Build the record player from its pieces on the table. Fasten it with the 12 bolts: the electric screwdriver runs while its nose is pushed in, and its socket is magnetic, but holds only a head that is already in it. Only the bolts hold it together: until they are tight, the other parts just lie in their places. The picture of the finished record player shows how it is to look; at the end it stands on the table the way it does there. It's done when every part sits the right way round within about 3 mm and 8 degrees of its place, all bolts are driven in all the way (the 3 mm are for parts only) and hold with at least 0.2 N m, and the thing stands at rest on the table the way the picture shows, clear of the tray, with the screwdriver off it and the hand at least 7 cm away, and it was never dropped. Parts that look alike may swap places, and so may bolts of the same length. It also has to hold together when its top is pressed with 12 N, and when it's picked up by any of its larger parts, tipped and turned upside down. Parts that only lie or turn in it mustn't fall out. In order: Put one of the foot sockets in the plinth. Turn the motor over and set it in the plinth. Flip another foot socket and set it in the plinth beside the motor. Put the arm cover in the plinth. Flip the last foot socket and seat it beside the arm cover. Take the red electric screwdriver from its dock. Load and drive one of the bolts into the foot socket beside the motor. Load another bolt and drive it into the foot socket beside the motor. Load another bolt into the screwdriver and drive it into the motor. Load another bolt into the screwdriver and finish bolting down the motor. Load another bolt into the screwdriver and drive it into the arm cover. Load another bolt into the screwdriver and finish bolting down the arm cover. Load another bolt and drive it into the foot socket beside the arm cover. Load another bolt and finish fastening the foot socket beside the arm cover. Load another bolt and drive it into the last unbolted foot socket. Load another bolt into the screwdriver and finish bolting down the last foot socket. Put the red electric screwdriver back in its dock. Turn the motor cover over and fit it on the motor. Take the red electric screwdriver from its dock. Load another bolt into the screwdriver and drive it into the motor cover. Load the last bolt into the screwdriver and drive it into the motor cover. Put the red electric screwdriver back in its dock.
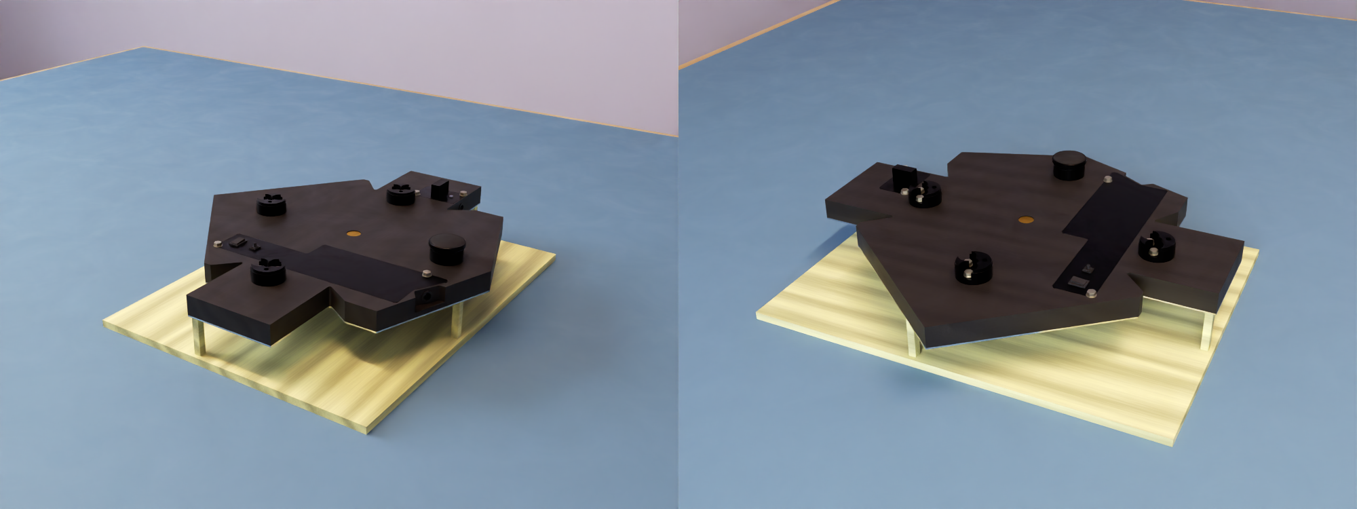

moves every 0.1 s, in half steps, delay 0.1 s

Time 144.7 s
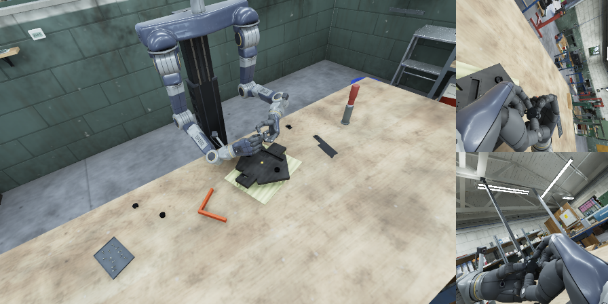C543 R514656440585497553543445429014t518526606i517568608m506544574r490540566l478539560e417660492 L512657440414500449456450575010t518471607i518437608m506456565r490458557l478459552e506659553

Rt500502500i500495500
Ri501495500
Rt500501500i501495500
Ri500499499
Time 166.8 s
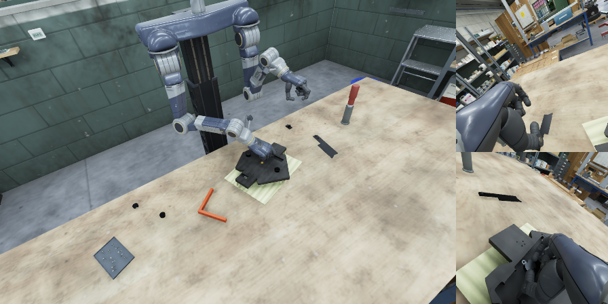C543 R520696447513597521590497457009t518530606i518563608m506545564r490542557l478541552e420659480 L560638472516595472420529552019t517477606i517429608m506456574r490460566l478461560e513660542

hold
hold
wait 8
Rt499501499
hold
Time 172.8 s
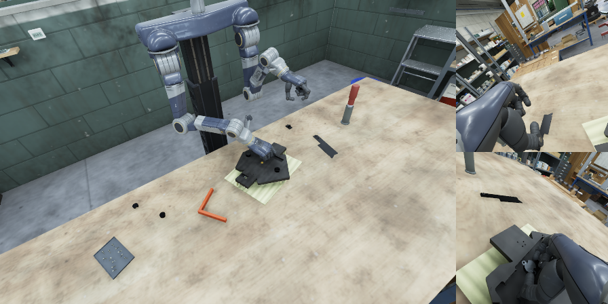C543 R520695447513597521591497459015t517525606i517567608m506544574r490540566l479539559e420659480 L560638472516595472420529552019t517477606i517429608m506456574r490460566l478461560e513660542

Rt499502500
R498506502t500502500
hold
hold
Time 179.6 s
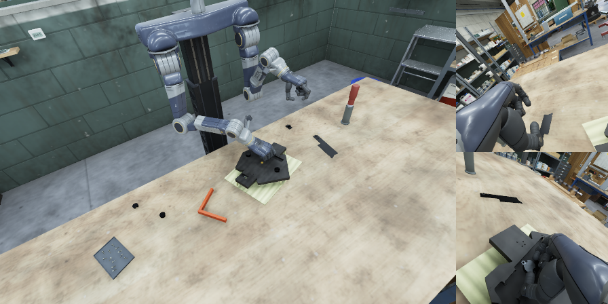C543 R520695447514597520591496459013t517527606i517567608m506544574r490540566l479539559e420659481 L560638472516595472420529552019t517477606i517429608m506456574r490460566l478461560e513660542

hold
R498506502500500502500
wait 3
Rt501500500
hold
hold
Rt499500500
Rt499500500
hold
R499502504
R497498505
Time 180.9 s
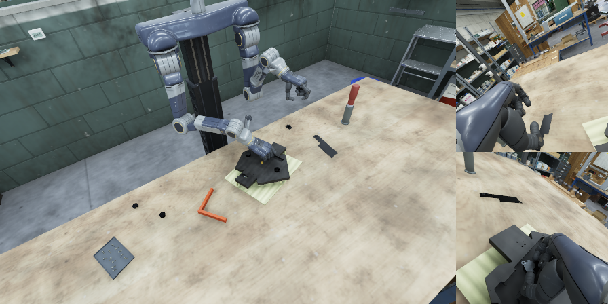C543 R520695447513597520591496458013t517527606i517567608m506544574r490540566l479539559e420659480 L560638472516595472420529552019t517477606i517429608m506456574r490460566l478461560e513660542

R499486504
R500468502t500499501i500502501 L498498502
R498450498t500495500i500504499
R491440493
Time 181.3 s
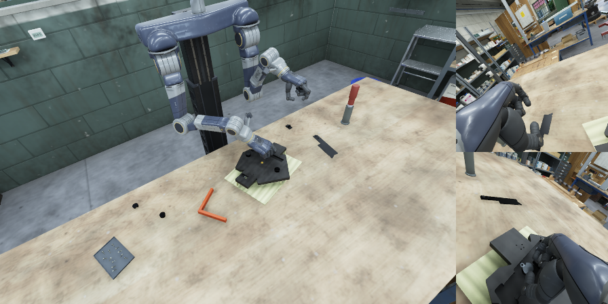C543 R520689447513597521591497459015t517526606i517569609m506544574r490540566l479539559e421659479 L560638472516595472420529552019t517477606i517429608m506456574r490460566l478461560e513660542

R478444485496498501500
R460460476494498503500
R440480466493498505500
R425496458491498505500
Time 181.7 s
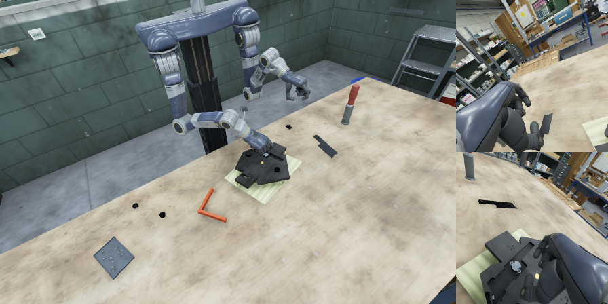C543 R512680441511598517591497460020t517522606i517572608m506544574r490540566l479539559e420659480 L560638472516595472420529552019t517477606i517429608m506456574r490460566l478461560e513660542

R417506456490498503500
R412510454488498504500
R413512456489496506500
R415514458489496508500
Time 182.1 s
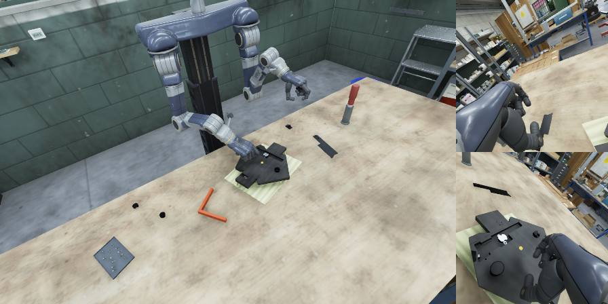C543 R493682431508599509592496462020t517522606i517572608m506544574r490540566l479539559e417660489 L560638472516595472420529552019t517477606i517429608m506456574r490460566l478461560e513660542

R415516458489498506500
R415516456489498506500
R413514456489498506500
R411514459489498506500
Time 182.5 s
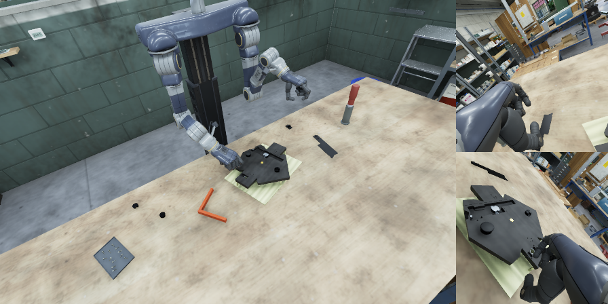C543 R474686421504600500593496463020t517522606i517572608m506544574r490540566l479539559e417660494 L560638472516595472420529552019t517477606i517429608m506456574r490460566l478461560e513660542

R413516458489496506500
R417516458489496506500
R417514456489498506500
R417510458489498506500
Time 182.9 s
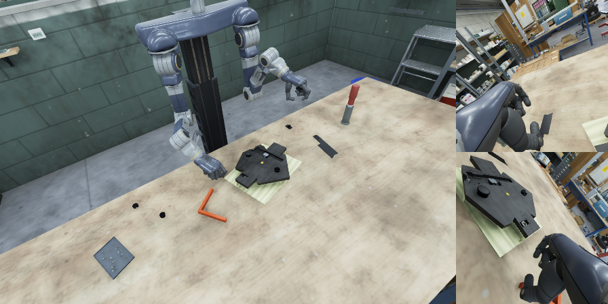C543 R455689411500600492594497466020t517522606i517572608m506544574r490540566l479539559e418660493 L560638472516595472420529552019t517477606i517429608m506456574r490460566l478461560e513660542

R415510456489498506500
R414512454489498506500
R414514454489498506500
R415514456489498506500
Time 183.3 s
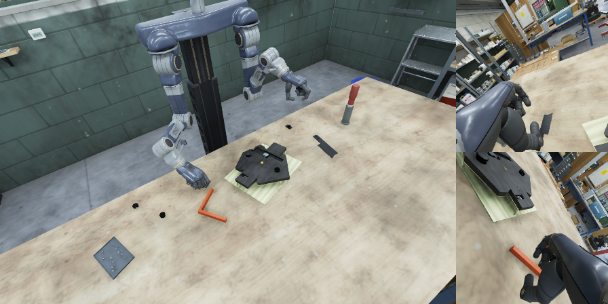C543 R436692400497599483595498468020t517522606i517572608m506544574r490540566l479539559e416660487 L560638472516595472420529552019t517477606i517429608m506456574r490460566l478461560e513660542

R415514456489498506500e477494467
R415514456489498506500
R415514458489498506500
R417512458489498506500
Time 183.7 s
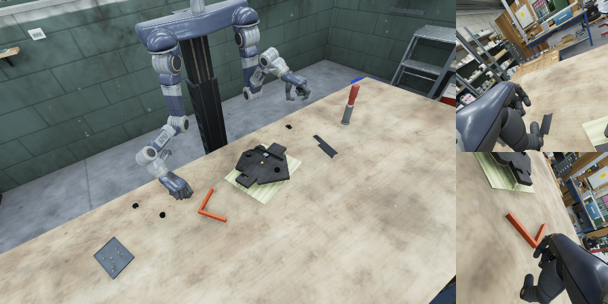C543 R417696390493597475595499469020t517522606i517572608m506544574r490540566l479539559e411658479 L560638472516595472420529552019t517477606i517429608m506456574r490460566l478461560e512660542

R421512459489498506500
R428512464490498503500
R446510474492498503500
R465504481494500503500
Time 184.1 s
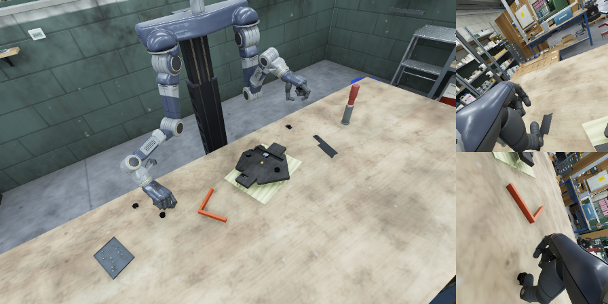C543 R401699381491594468596499471020t517522606i517572608m506544574r490540566l479539559e406655472 L560638471516595472420529552019t517477606i517429608m506456574r490460566l478461560e512660542

R482500490
R494498499
hold
hold
hold
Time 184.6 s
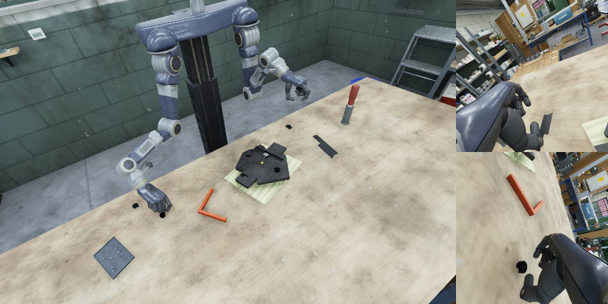C543 R399699379490594467596500471020t517522606i517572608m506544574r490540566l479539559e405655470 L560638472516595472420529552019t517477606i517429608m506456574r490460566l478461560e512660542

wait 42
R500502502
R502508500
R502516500
R502526498
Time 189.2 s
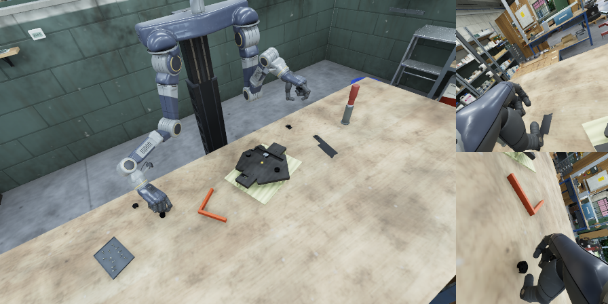C543 R399700379490594467596500471020t517522606i517572608m506544574r490540566l479539559e405655470 L560638472516595472420529552019t517477606i517429608m506456574r490460566l478461560e512660542

R501528496
R501526496
R502520498498500502500
R502512500
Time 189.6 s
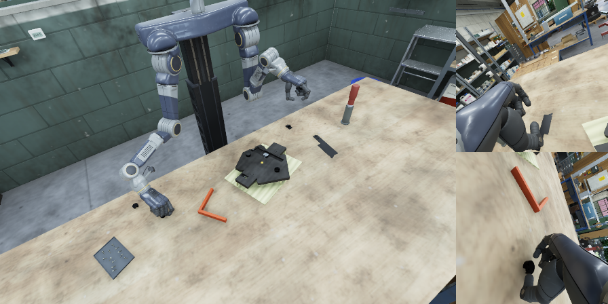C543 R399707378490594467596500471020t517522606i517572608m506544574r490540566l479539559e405655469 L560638472516595472420529552019t517477606i517429608m506456574r490460566l478461560e512660542

R500506502
hold
hold
hold
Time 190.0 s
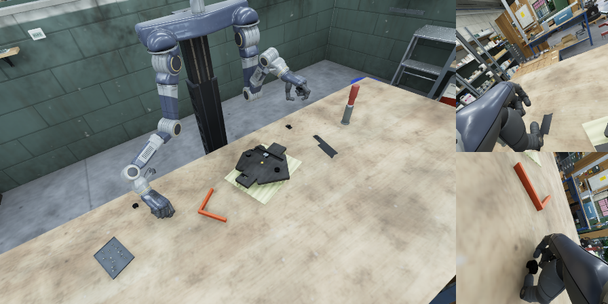C543 R399708378490594467596500471020t517522606i517572608m506544574r490540566l479539559e405655469 L560638472516595472420529552019t517477606i517429608m506456574r490460566l478461560e512660542

hold
hold
Rt500504500i500495500
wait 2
Rt500503500i501495500
hold
Ri500495500
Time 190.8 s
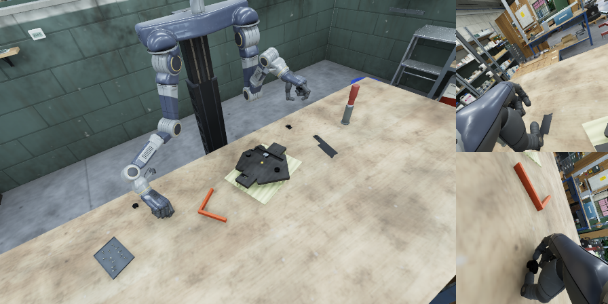C543 R399708378490594467596500471013t517527606i518566607m506544574r490540566l479539559e405655469 L560638472516595472420529552019t517477606i517429608m506456574r490460566l478461560e512660542

Rt500498500i499500500
Rt500500499i500498499m500500499r500500499l500500499
Rt500502499i500498499m500500497r500500497l500500497
Rt500504499i500496499l501500497
Rm500500497r500500497
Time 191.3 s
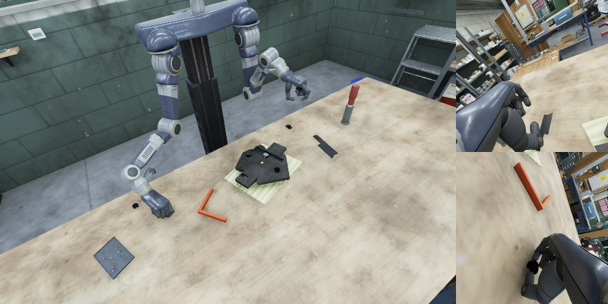C543 R399708378490594467596500471012t517527606i518564607m506544572r490540564l479539557e405655469 L560638472516595472420529552019t517477606i517429608m506456574r490460566l478461560e512660542

Rm500500497r500500497l501501498
Ri500496499m500500497l500500498
Ri501496499m500500497r500500497l500500498
Rm500500497r500501497l500500498
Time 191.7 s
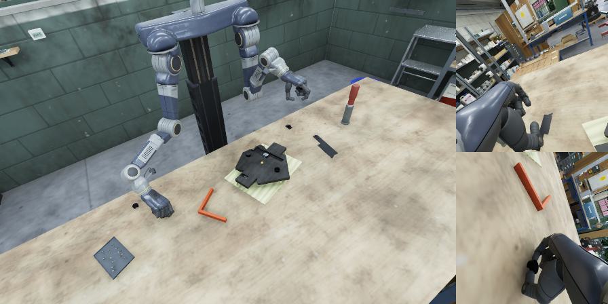C543 R399708378490594467596500471011t517528606i518564608m506544569r490540561l479539555e405655469 L560638472516595472420529552019t517477606i517429608m506456574r490460566l478461560e512660542

Rm500500497
Rm500500497l500501499
Rm500501498r500501499l500501499
hold
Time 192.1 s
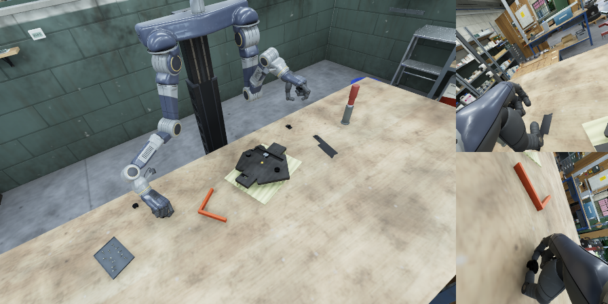C543 R399708378490594467596500471011t517528606i518564608m506545565r490542558l479541552e405655469 L560638472516595472420529552019t517477606i517429608m506456574r490460566l478461560e512660542

Rl500501499
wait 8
Lt500501500
R500496502 L498500500498502500500i500499499
R500492502 L492502497496506503500
R502478502i500495498 L482506490492514503500t500501500
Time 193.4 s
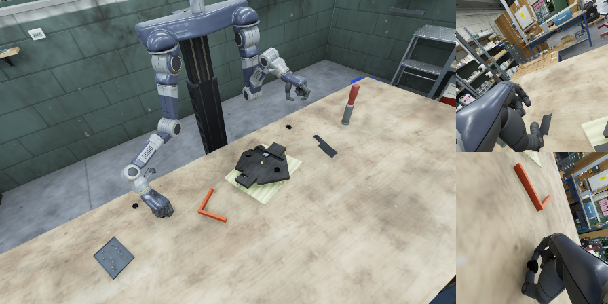C543 R399707378490594467596500471011t517528606i518564608m506545565r490542558l479541552e405655469 L559638471515594471421529554021t517478606i517428607m506456574r490460566l478461560e512660543

R504458501 L471510482487522506500
R508442503502502498500 L460512476481528509500
R515432506508504497500 L452512473479532509500
R524434513515508492500 L449514471477534509500
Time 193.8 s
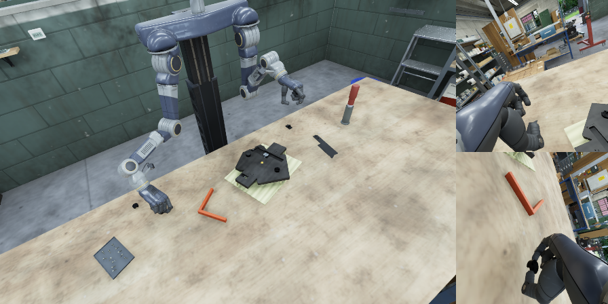C543 R401696378490595469595500470011t517528606i518564608m506545565r490542558l479541552e405655469 L550640465503591458431532565021t517478606i517428607m506456574r490460566l478461560e507660551

R537442521524512486500 L449518471475536512500
R553452529534518483500 L449518471475536512500
R567460533541524480500 L451514471475536512500
R574466538547526475500 L451514469477536511500
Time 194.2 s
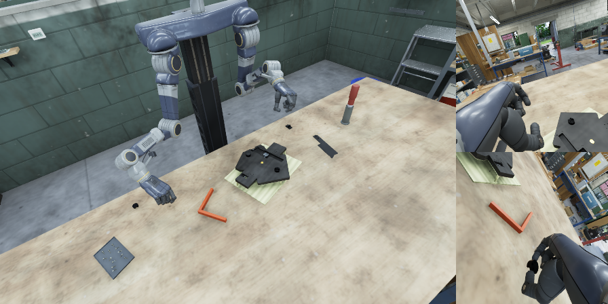C543 R413685385500600494590497457011t517528606i518564608m506545565r490542558l479541552e407654467 L538644457482581445448540576021t517479606i517428607m506456574r490460566l478461560e501658559

R575466542547526475500 L451516467477536511500
R575466544547526475500 L451516467475536512500
R577468541547526475500 L451514467475536512500
R576472537547526475500 L451512467475536512500
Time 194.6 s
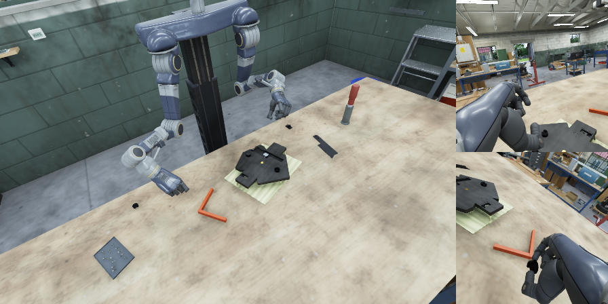C543 R430678395521594527579500439011t517528606i518564608m506545565r490542558l479541552e410654466 L526647449459569440466549580021t517479606i517428607m506456574r490460566l478461560e501658559

R576476537547528475500 L455510466475536510500
R577476539549528475500 L457510468477536509500
R577474539549526475500 L455510468477536511500
R577472539547526475500 L455510468475536512500
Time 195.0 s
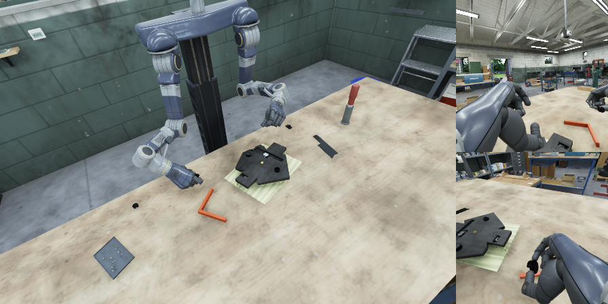C543 R448672404545573551566511426011t517528606i518564608m506545565r490542558l479541552e415655468 L515649441438555443483561577021t517479606i517428607m506456574r490460566l478461560e506659553

R577472543547526475500 L455512466475536512500
R575472544547528475500 L456512464477536511500
R575472544547528475500 L456512464477536511500
R577472543547526475500 L457514466479532509500
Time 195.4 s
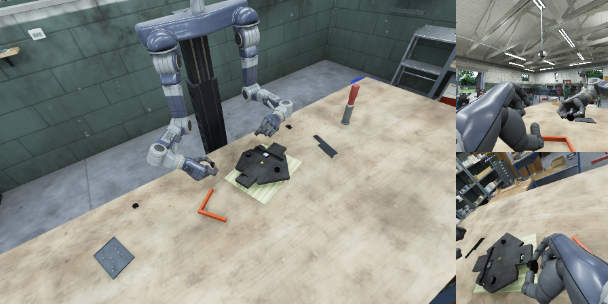C543 R466665413567542561554528421011t517528606i518564608m506545565r490542558l479541552e419658477 L505652433420539455498573568021t517479606i517428607m506456574r490460566l478461560e513659540

R580474547547526475500 L457514470481528509500
R575478545543526475500i501495498 L462512475485522506500
R563482541537522478500 L467508481490514503500
R545486532530516483500 L474506490496508503500
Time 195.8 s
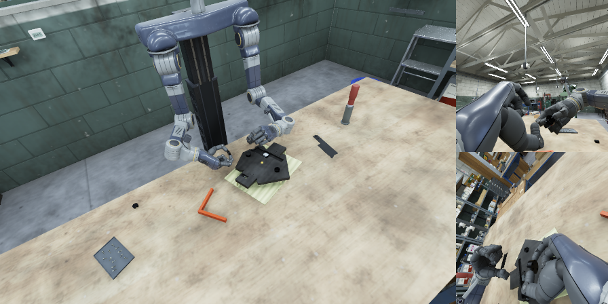C543 R483659422583510555546545423011t517528606i518564608m506545565r490542558l479541552e419660491 L496654427411530466505581559021t517479606i517428607m506456574r490460566l478461560e517657529

R530490524521512489500 L483504494
R516494514511506494500 L492502497
hold
hold
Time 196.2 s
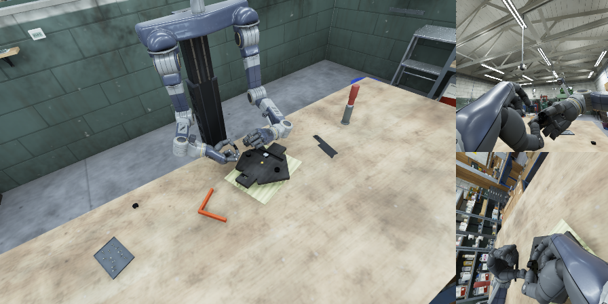C543 R487657425586500551544550426011t517528606i518564608m506545565r490542558l479541552e419660495 L494655426410530467505581559021t517479606i517428607m506456574r490460566l478461560e517657528

R500500502
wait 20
L496500503
L490500499500500498500
L481502497501502496500
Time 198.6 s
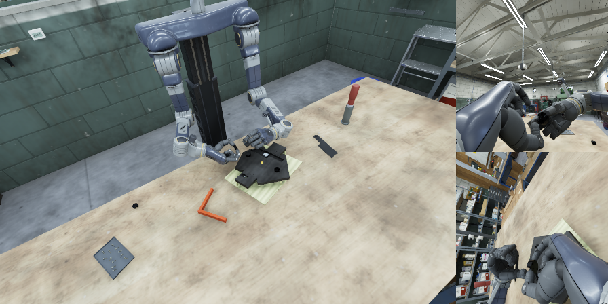C543 R487657425586500551545550426011t517528606i518564608m506545565r490542558l479541552e419660495 L493655426411530467505581559021t517479606i517428607m506456574r490460566l478461560e517657528

L473506494503504493500
L467508493505502493500
L471508494
L475508498
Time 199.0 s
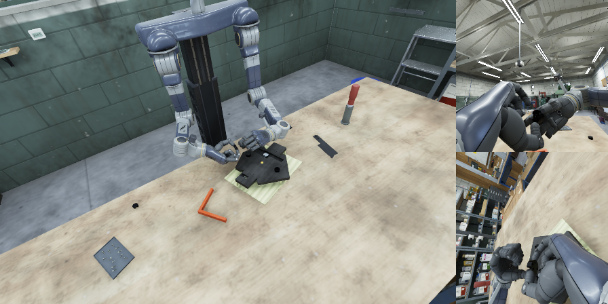C543 R487657425586500551545550426011t517528606i518564608m506545565r490542558l479541552e419660495 L487657424411535469510579561021t517479606i517428607m506456574r490460566l478461560e517657527

L484506498
L490502499500500500500
L496500501
hold
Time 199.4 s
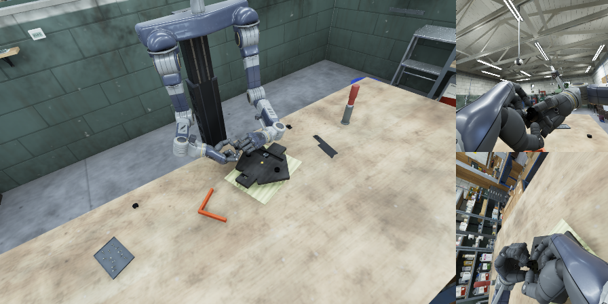C543 R487657425586500551545550426011t517528606i518564608m506545565r490542558l479541552e419660495 L484658424411535469510579561021t517479606i517428607m506456574r490460566l478461560e516657527

hold
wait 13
Rt499501500
hold
hold
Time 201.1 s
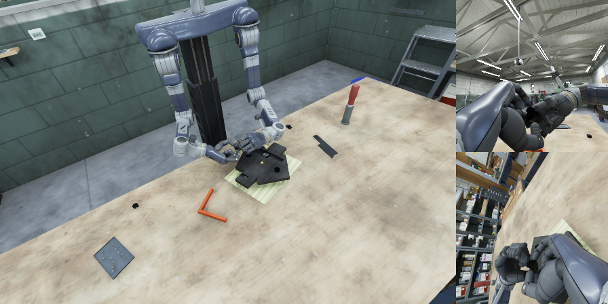C543 R487657425586500551545550426011t517528607i518564608m506545565r490542558l479541552e419660495 L484658424411535469510579561021t517479606i517428607m506456574r490460566l478461560e516657527

L502498502500502500500
Rt500502499 L506498501
hold
hold
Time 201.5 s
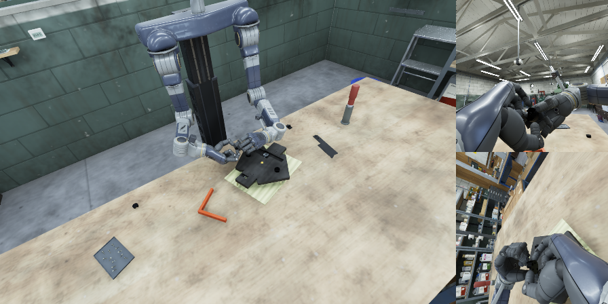C543 R487657425586500551545550426011t517528607i518564608m506545565r490542558l479541552e419660495 L485658424411535470510579561021t517479606i517428607m506456574r490460566l478461560e517657527

L500498502
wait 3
Lt500499500i500501500
Lt500495500i500504500
hold
Li500504500
Li500504500
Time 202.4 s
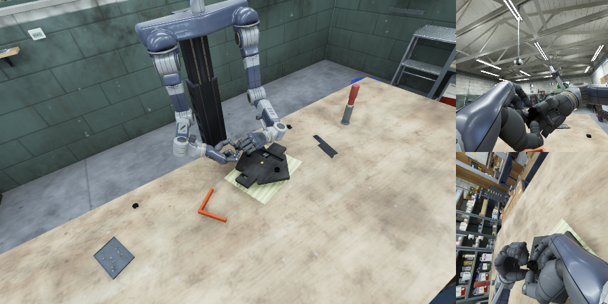C543 R487657425586500551545550426011t517528607i518564608m506545565r490542558l479541552e419660495 L485658423411535470510579561016t517475606i517431607m506456574r490460566l478461560e517657526

Lt500499500i500504500
Lt501498500i501504500
Lt501497500i501504500
Li500502500
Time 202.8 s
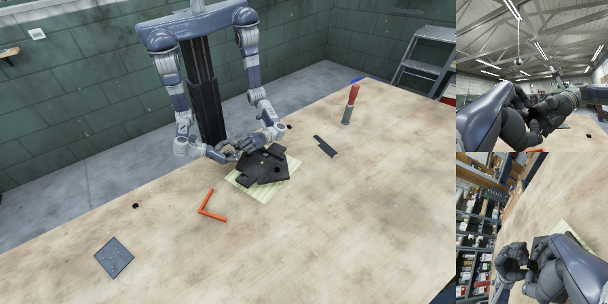C543 R487657425586500551545550426011t517528607i518564608m506545565r490542558l479541552e419660495 L485658423411535470510579561012t517472606i518436607m506456574r490460566l478461560e517657526

Lt500499499m500500499
Lt500498499i500503499m500500497r500500497l501500497
hold
Lt500496499i501504498m500500497r500500497
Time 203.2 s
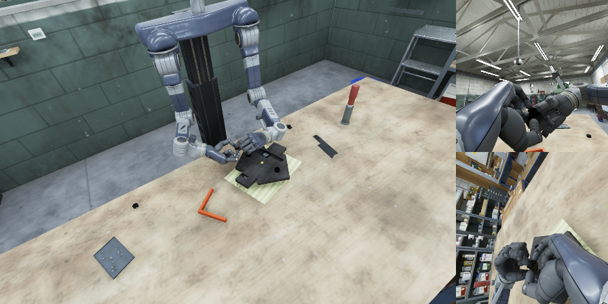C543 R487657425586500551544550426011t517528607i518564608m506545565r490542558l479541552e419660495 L485658424411535470510579561011t517472606i518436608m506456572r490459564l479461557e517657526

Lm500500497r500500497l501500497
Li501505498m500500497
Lm500500497r500500497
Lm500500497r500500497l500499498
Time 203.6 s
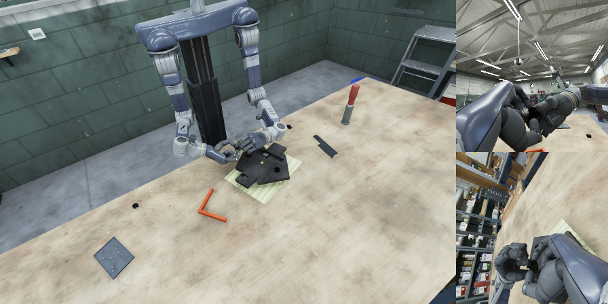C543 R487657425586500551544550426011t517528607i518564608m506545565r490542558l479541552e419660495 L485658424411535470510579561010t517471607i518436608m506456568r490460561l480461555e517657526

Lm500500497
Lm500500497r500499498
Lm500499498l500499499
Rt500502498
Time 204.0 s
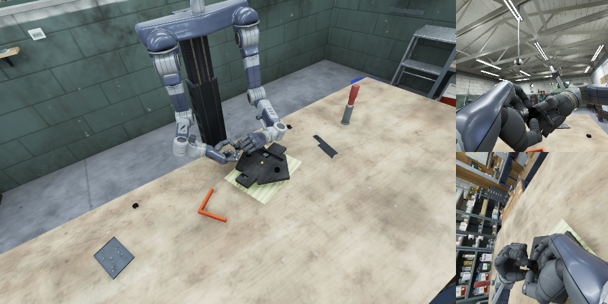C543 R487657425586500551544550426011t517528607i518564608m506545565r490542558l479541552e419660495 L485658424411535470510579561011t517471607i518436608m506456565r490459558l479460553e517657526

Lr500499499
Ll500499500
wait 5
Rt500501499i500497499
Rt500501500i500499500
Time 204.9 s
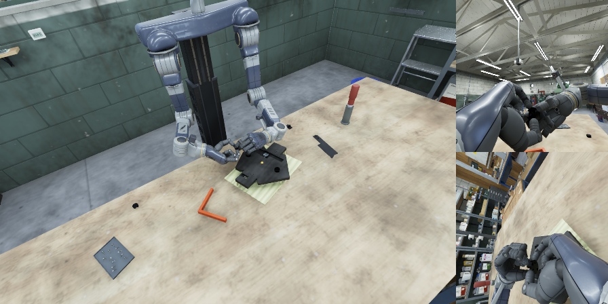C543 R487657425586500551544550426011t517528606i518564608m506545565r490542558l479541552e419660495 L485658424411535470510579561011t517471607i518436608m506455565r490458558l479459552e517657526

Rt500499500i500501500
Rt500497501i500503500
Rt500496501i500504500
Rt499494500i499506500m500500501r500500501l500500501
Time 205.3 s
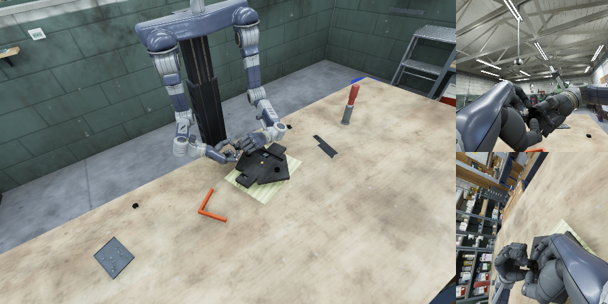C543 R487657425586500551545550426015t517526607i518567608m506545565r490542558l479541552e419660495 L485658424411535470510579561011t517471607i518436608m506455565r490458558l479459552e517657526

Rm500499505r500500502l500499504
Rt500498499m500499507r500497504l500499503
Rm500499507r500497504
Rm500500505r500498504l500498503
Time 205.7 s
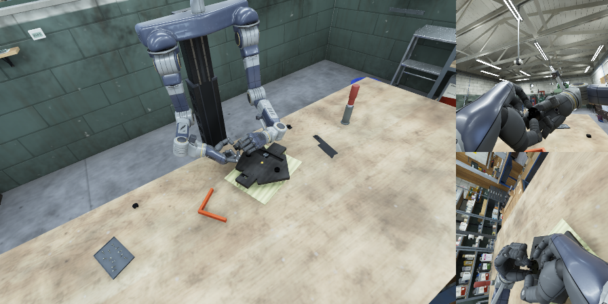C543 R487657425586500551545550426020t517522607i517571608m506543571r490539561l479540555e419660495 L485658424411535470510579561011t517471607i518436608m506455565r490458558l479459552e517657526

Rr500500502
Rr500500502
Rm500500501r500500502l500500502
hold
Rr500501501
Rr500501501
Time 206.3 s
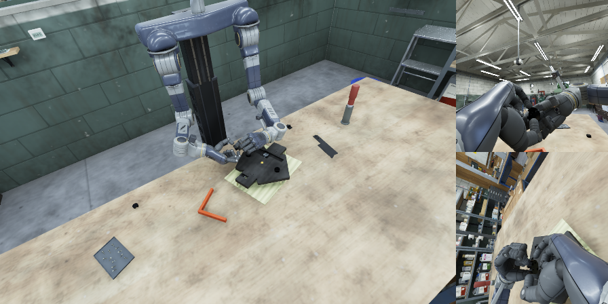C543 R487657425586500551545550426020t517522606i517571608m506543574r490540566l478539559e419660495 L485658423411535470510579561011t517471607i518436608m506455565r490458558l479459552e517657526

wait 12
R498498500
R492498497 L503498506
R482500490 L509496507
R469500480 L513492506
R456496474498500502500 L519492507502500498500
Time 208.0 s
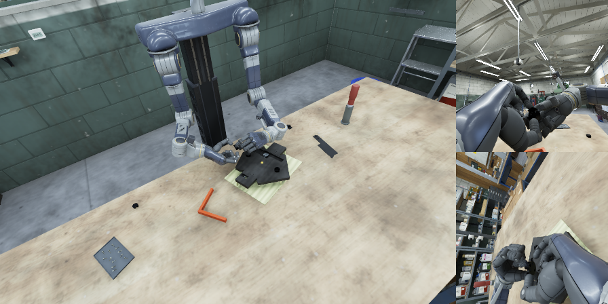C543 R485658423586500551544550426020t517522606i517571608m506543574r490540566l478539559e419660493 L486658424411535470510579561011t517471607i518436608m506455565r490458558l479459552e517657527

R449490471493502507500 L526498512505498495500
R452480473486502514500 L533504521508494489500
R463466481477502524500 L545514530513492478500
R474456490470504533500 L554522537519488467500
